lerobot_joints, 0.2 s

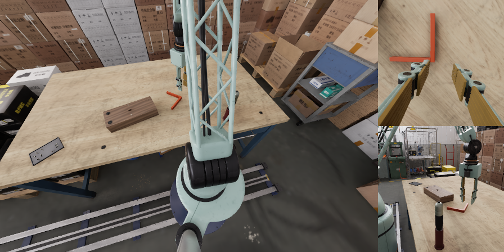R joints 50 27 124 4 29 -49, 426 -460 110, 3 2 -100, -8 -100 -2, 52. Torso joints 9. Base. Camera 16 148 668, 29 -49 -82, -86 -51 0
{"j1.pos": 50.3, "j2.pos": 27.0, "j3.pos": 123.5, "j4.pos": 3.8, "j5.pos": 29.3, "j6.pos": -48.6, "grip.pos": 30, "t1.pos": 9.4, "forward.pos": 0.0, "left.pos": 0.0, "turn_left.pos": 0.0}

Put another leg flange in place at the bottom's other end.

{"j1.pos": 54.9, "j2.pos": 27.0, "j3.pos": 123.6, "j4.pos": 1.7, "j5.pos": 28.8, "j6.pos": -47.4, "grip.pos": 30, "t1.pos": 9.4, "forward.pos": 0.1, "left.pos": 0.0, "turn_left.pos": 0.0}
